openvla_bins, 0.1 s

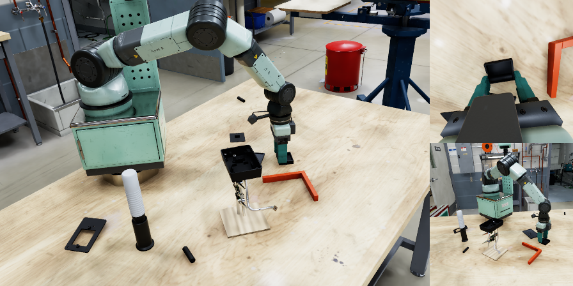R 218 37 1335, 9 87 49, 4 49 -87, 55. Camera 727, -9 -87 -49

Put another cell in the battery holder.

128 126 127 128 128 128 150
